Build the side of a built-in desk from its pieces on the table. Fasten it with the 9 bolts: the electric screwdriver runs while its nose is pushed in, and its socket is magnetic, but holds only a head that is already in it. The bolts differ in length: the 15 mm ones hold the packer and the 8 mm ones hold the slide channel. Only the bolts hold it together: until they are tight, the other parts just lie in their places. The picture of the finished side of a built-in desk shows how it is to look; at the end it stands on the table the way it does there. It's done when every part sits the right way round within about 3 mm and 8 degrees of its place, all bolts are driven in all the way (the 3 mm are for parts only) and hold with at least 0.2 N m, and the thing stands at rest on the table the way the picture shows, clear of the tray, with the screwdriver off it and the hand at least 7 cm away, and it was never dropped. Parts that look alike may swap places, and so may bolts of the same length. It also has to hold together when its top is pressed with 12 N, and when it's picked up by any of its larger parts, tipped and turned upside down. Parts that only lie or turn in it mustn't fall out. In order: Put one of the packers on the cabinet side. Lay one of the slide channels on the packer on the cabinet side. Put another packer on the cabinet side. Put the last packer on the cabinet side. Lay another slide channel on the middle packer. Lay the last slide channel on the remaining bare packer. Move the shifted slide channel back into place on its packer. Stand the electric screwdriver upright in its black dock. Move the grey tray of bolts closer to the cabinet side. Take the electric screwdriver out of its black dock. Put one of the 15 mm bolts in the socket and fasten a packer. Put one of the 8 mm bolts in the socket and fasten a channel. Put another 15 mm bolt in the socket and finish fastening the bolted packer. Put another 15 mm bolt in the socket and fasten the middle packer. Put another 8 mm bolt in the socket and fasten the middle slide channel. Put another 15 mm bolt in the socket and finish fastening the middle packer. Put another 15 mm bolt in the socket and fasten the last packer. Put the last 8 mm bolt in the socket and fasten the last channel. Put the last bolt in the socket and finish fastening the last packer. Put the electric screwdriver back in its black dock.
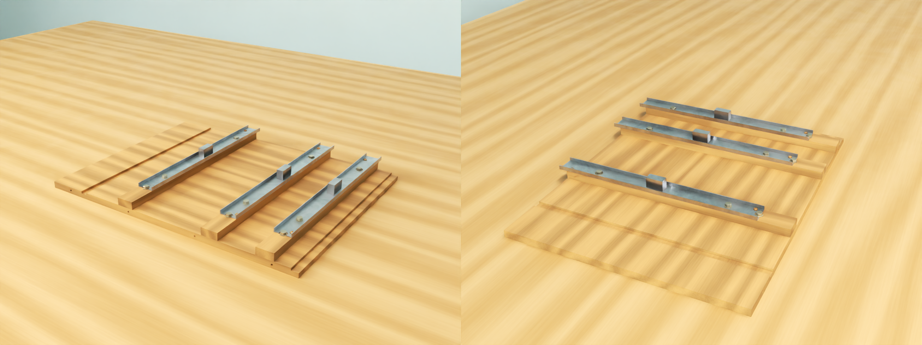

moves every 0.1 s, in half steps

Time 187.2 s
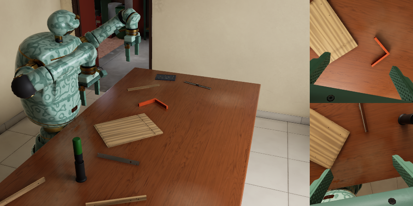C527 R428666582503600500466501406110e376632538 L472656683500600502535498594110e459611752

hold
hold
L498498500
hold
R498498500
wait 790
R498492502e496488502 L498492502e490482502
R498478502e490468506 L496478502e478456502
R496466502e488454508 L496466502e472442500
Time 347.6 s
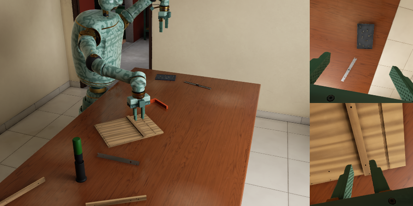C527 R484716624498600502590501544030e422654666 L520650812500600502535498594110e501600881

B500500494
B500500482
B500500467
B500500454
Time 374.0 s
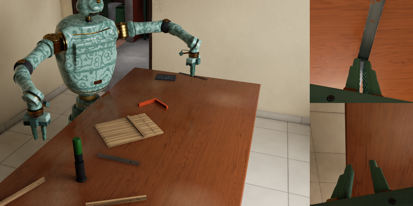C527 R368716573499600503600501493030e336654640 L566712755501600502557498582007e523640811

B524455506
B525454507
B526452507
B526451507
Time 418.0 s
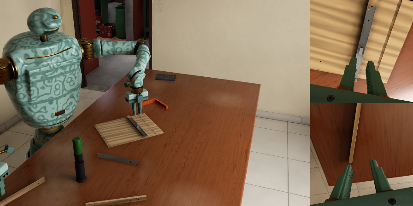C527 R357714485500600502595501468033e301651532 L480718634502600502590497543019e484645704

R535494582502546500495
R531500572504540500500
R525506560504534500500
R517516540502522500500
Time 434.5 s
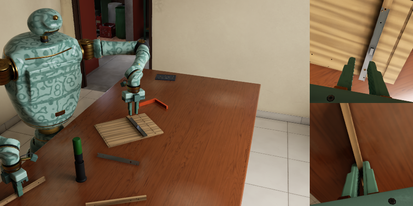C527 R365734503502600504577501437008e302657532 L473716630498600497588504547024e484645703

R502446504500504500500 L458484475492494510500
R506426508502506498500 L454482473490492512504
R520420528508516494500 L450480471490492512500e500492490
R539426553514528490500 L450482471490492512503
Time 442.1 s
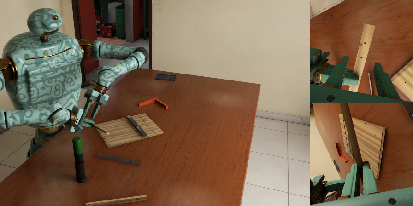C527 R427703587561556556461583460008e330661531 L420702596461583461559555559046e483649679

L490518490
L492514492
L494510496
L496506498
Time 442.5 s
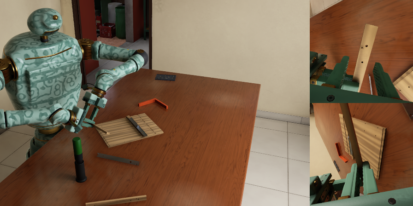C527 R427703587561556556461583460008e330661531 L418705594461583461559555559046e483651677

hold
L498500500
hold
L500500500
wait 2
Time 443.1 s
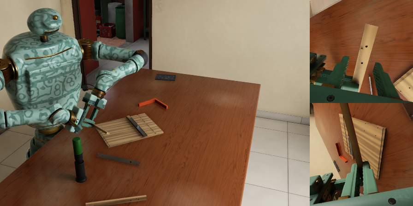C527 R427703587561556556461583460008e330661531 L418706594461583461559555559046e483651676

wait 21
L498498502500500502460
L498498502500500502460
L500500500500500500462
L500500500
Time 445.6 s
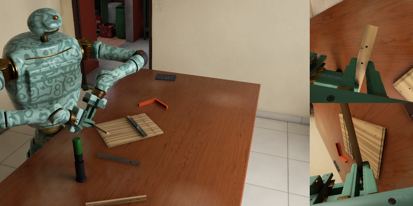C527 R427703587561556556461583460008e329661531 L418706594460583461558556559018e483652676

hold
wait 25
R498498502500500500520
hold
hold
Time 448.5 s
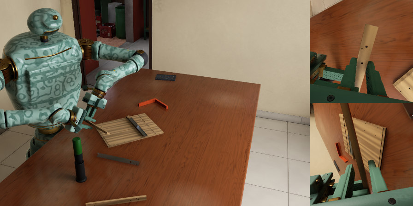C527 R426703587561556556461583460028e329661531 L418706594460583461558556559018e483652676

R500500500
R498498500
R494494496
R486486488 L500500504500500498500
R478478480 L506502516502504494500
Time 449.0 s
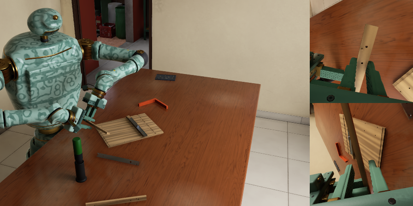C527 R425702586561556556461583460028e328661531 L418706594460583461559555559018e483652676

R472472474 L516506530506506486500
R466466468 L525512548512510478500
R466466466498500502500 L531516564518516472500
R476480474494500506500 L537518579522520468500
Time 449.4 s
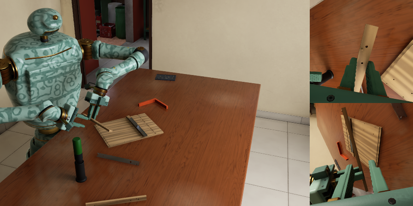C527 R418695579561557556460582459028e319657530 L423709604470591470570542558018e484647680

R486496482488500512500 L539520587524520466500
R488506482480500520500 L541520587524520468500
R484506476474500528500 L539518583526520470500
R480506470468500532500 L535516573524518472500
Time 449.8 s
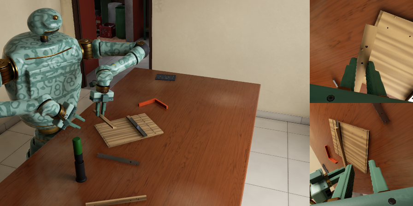C527 R415695575552571547450570449028e321650529 L433713622489599489585515551018e484641684

R478506466466500534500 L529516560520516478500
R478506466465500536500 L519518542514512486500
R478506466465500536500e550440507 L512518526510506490500
R478504466463500535500 L506510514
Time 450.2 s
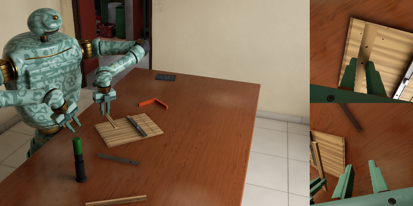C527 R411696567531591527436541435028e329639529 L438717632501600501590499544018e484639684

R478502466466500534500 L502502504502502498500
R480502470470500530500
R482502474474498526500
R486500482480498520500
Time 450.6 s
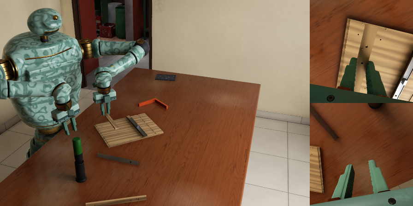C527 R407697561510599505430511429028e338629532 L438717633502600502590498543018e484639684

R490498486486500514500
R494498492492500508500
R496500498498500504500
hold
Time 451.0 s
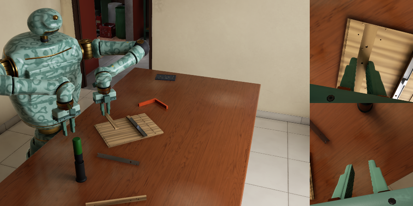C527 R406696559503600498430501429028e342626533 L438717633502600502590498543018e484639684

R500500502
hold
hold
hold
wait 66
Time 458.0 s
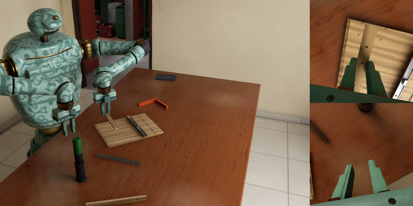C527 R406696559503600499430501429028e342627533 L438717633502600502590498543018e484639684

L508508506
L520520512
L526532516
L526540514
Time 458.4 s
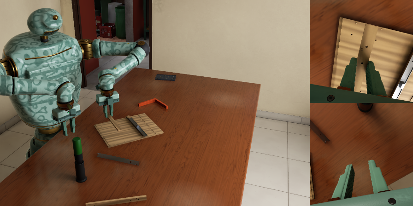C527 R406696559503600499430501429028e342627533 L442723635501600502590498543018e485642688

L522540510
L518534508
L514530508
L512526508
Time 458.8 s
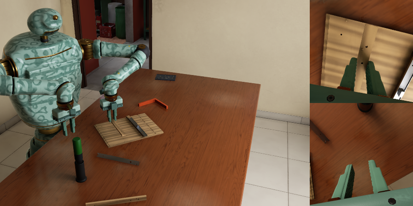C527 R406696559503600499430501429028e342627533 L446730637502600502590498543018e485648692

L510524506
L508522506
L506520504
L504518502
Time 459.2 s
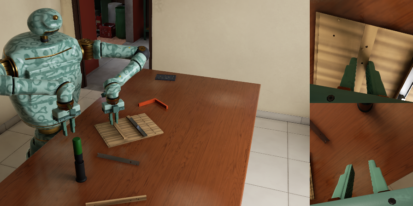C527 R406696559503600499430501429028e342627533 L448735637502600502590498543018e484651694

L502514500
L500510500
L500508502
L500506502
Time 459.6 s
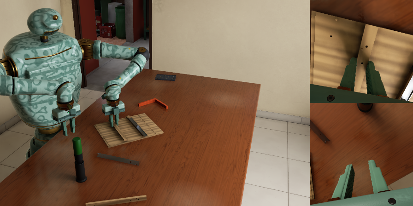C527 R406696559503600499430501429028e342627533 L448738638502600502590498543018e484652694

L500502500
hold
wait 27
L500500502
L500504502
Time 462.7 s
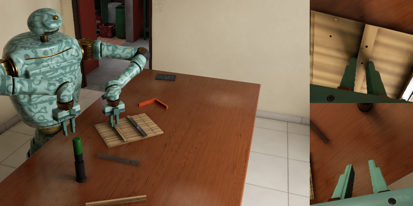C527 R406696559503600499430501429028e342627533 L448738637502600502590498543018e484653694

L498504500
L498504500
hold
L500504502
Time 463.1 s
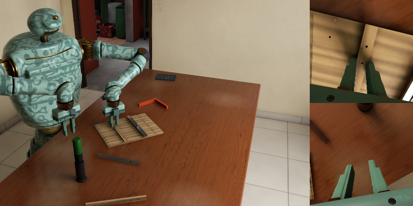C527 R406696559503600499430501429028e342627533 L448739638501600502590498543018e484653693

L498504502
L498506502
L498506500
L498504500
hold
L500504498
hold
L502504500
L502504502
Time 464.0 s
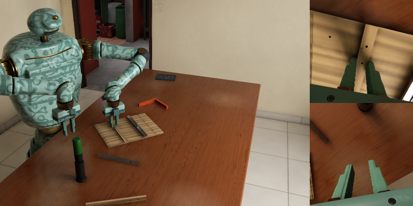C527 R406696559503600499430501429028e342627533 L448739637502600502590498543018e484653693

hold
L500502502
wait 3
L500504500
hold
Le494528516
hold
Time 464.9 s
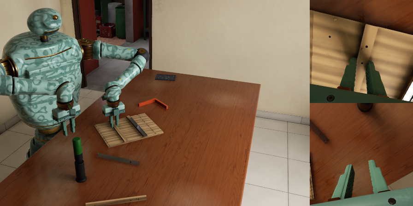C527 R406696559503600499430501429028e342626533 L448739637502600502590498543018e484655695

L500504502
hold
hold
hold
hold
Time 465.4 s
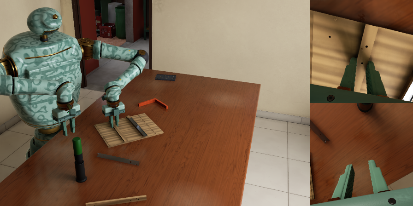C527 R406696559503600499430501429028e342626533 L448739637502600502590498543018e483657695

hold
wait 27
L500502502500500500514
L498502502500500500512
L498498500
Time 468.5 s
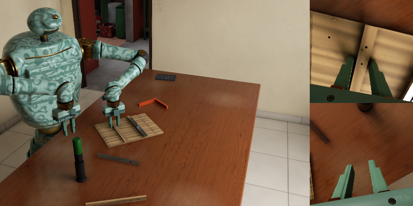C527 R406696559503600499430501429028e342626533 L448739638501600502590498543030e483657695

L498494500
L500490500
L500476502
L500458502
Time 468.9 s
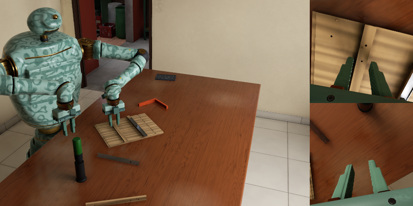C527 R406696559503600499430501429028e342626533 L448735638502600502590498543030e484655696

L500440500
L500432500
L498440500
L498454500
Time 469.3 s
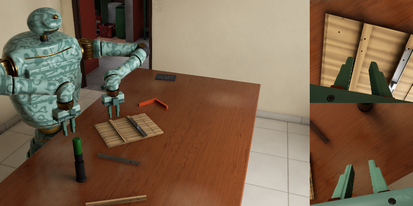C527 R406696559503600499430501429028e342626533 L448722638502600501590498543030e484648697

L500474500
hold
hold
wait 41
R498496500
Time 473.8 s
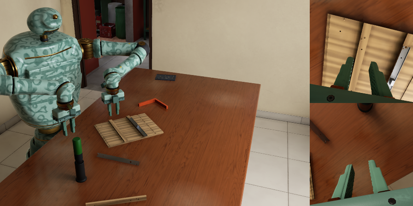C527 R406696559503600499430501429028e342626533 L448721638502600502590498543030e484646697

R498484500
R500470500
R500450500
R500436502
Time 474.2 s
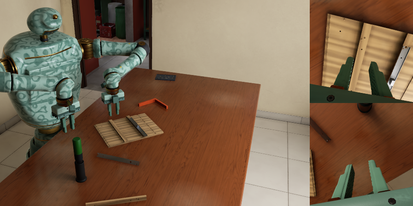C527 R406690559503600499430501429028e341623534 L448721638502600502590498543030e484646697

R500432500
R500438500
R498450502
R498462502
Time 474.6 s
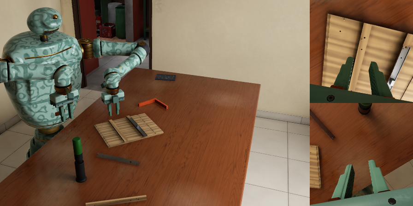C527 R406678559503600499430501429028e339615536 L448721638502600502590498543030e484646697

R500478500
R500492500
hold
hold
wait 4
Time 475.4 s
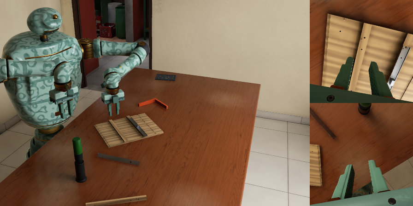C527 R406675559503600499430501429028e339614537 L448721638502600502590498543030e484646697

B500498503
B501491511
R498498500 B502482523
B503473535
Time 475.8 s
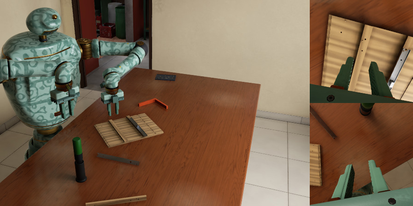C527 R407675558503600499432501426028e341614533 L447721638501600502589498546030e481646699

B504465546
B505457556
B506451565
B507446571
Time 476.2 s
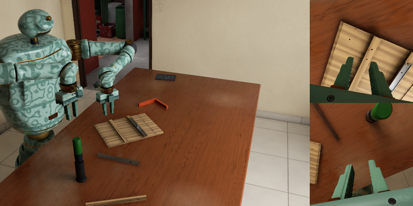C527 R413675555503600499445501416028e352614520 L439720640501600502580498560030e463646706

B508443575
B508441578
B508441578
B508442576
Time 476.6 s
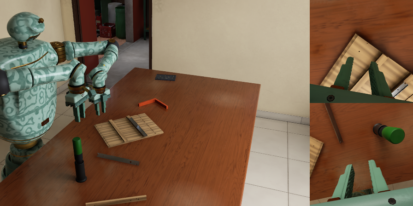C527 R422675551503600500465501406028e371614503 L429720640501600502564498577030e437646710

B508445572
B507449566
B506455558
B504463549
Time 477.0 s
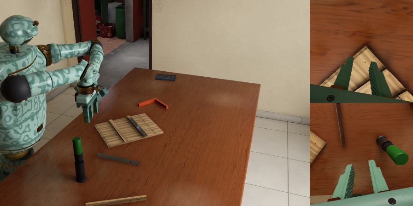C527 R431675550503600501485501401028e390614493 L420720639500600502548498588030e414646708

B503471538
B502480526
B501490514
hold
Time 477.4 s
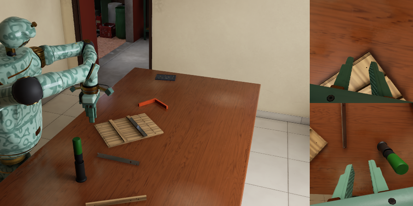C527 R435675550503600501493501400028e399614490 L416720637500600502540498592030e405646707

hold
hold
hold
hold
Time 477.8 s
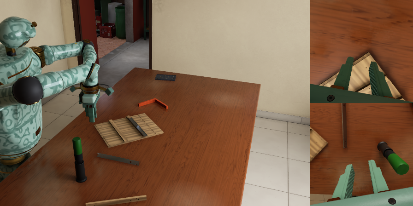C527 R435675550503600501493501400028e399614490 L416720638500600502540498592030e405646707

hold
hold
hold
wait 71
R500500498
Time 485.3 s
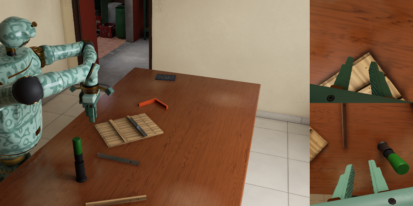C527 R435675550503600501493501400028e399614490 L416721638500600502540498592030e405646707

R506508486500498500500
R514518472500496500500
R523530454500494500500
R529538440500492500500
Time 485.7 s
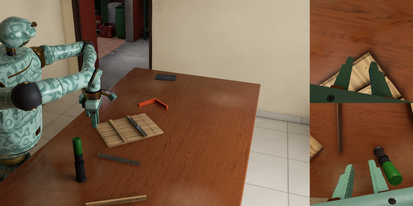C527 R439680543503600501497501400028e398618487 L416721638500600502540498592030e405646707

R533544432500490500500
R537548429500490498500
R539550427500490498500
R539552425500488500500
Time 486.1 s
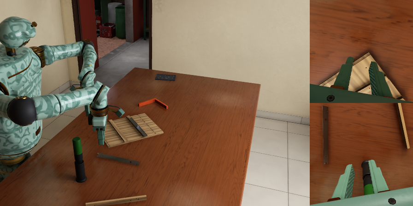C527 R446689530503600502503502400028e396627480 L416720638500600502540498592030e405646707

R541552425498488500500
R541550425498490498500
R541550425500490498500
R539550425500490498500
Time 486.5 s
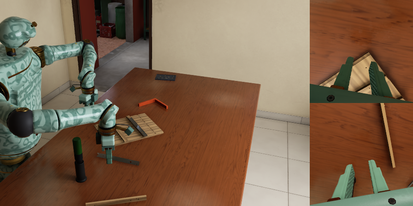C527 R456702511502600502513502401028e395636477 L416720638500600502540498592030e405646707

R539550427500490498500
R537548433498490498500
R531546442498492498500
R525542454500494498500
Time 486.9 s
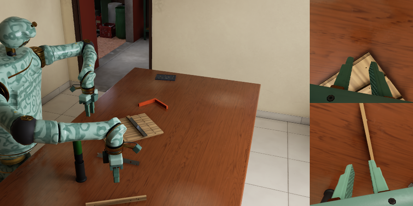C527 R463712497502600502519502402028e396644478 L416721638500600502540498592030e405646707

R514538472500496498500
R508530488
R504516498
R502504500
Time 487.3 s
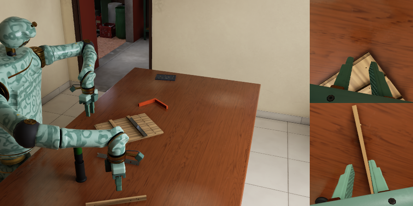C527 R465718494503600502520502402028e397648479 L416721638500600502540498592030e405646707

hold
hold
hold
hold
R498498500
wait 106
R498504500
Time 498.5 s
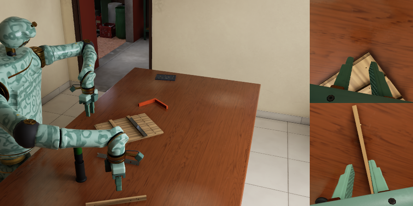C527 R465718495503600502520502402028e397648479 L416721638500600502540498592030e405646707

R494516496
R490530492
R490542490500502500500
R492544494
